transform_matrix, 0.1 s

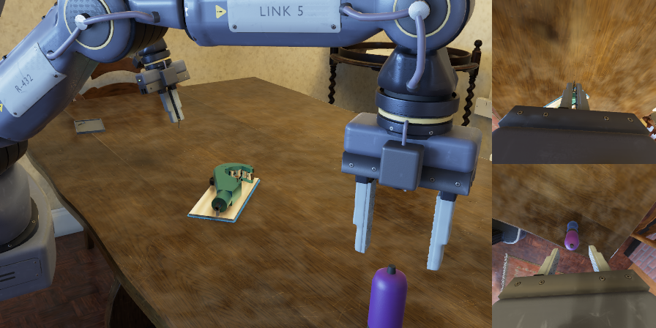R 362 -706 240, 0 -1 -100, 50 -86 0, 58. L 527 128 125, 20 -25 -95, 98 6 19, 6. Base. Camera -16 -1023 511, 50 78 -37, 84 -54 1
right matrix: 0.864 0.503 -0.004 0.362 0.503 -0.864 -0.006 -0.706 -0.006 0.003 -1.000 0.240; gripper: 0.058
left matrix: -0.012 0.980 0.198 0.527 0.965 0.063 -0.254 0.128 -0.262 0.188 -0.947 0.125; gripper: 0.006
base: 0.000 0.000 0.000

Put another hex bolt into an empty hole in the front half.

right matrix: 0.864 0.503 -0.004 0.362 0.503 -0.864 -0.005 -0.707 -0.006 0.003 -1.000 0.239
left matrix: -0.076 0.982 0.174 0.543 0.910 0.139 -0.390 0.073 -0.407 0.129 -0.904 0.122; gripper: 0.000
